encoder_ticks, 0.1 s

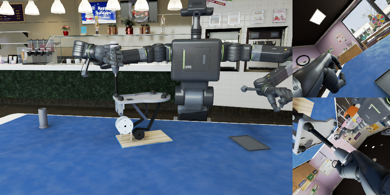R joints 80 59 -61 64 -24 79 10, 589 -309 347, 76 65 -7, -65 75 -12, 0, tips 36 63 103, 20 36 71, 6 34 71, -9 30 66, -21 29 65. L joints 87 77 -119 128 -29 -66 115, 489 337 142, 70 11 -71, -70 -10 -71, 3, tips 18 -34 107, 19 -60 108, 6 -44 74, -10 -40 66, -22 -39 60. Torso joints 254. Base. Camera 1491 -43 381, -97 -17 -20, -18 98 -1
2953,2725,1355,2775,1770,2942,2163,0,36,63,103,20,36,71,6,34,71,-9,30,66,-21,29,65,3037,2923,691,3509,1719,1299,3358,3,18,-34,107,19,-60,108,6,-44,74,-10,-40,66,-22,-39,60,254,0,0,2048

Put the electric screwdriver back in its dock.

2971,2723,1355,2773,1762,2946,2184,0,34,65,102,21,46,56,6,44,59,-11,43,53,-22,41,45,3036,2922,691,3508,1718,1299,3359,3,18,-34,107,19,-60,108,6,-44,74,-10,-40,66,-21,-39,60,254,0,0,2048
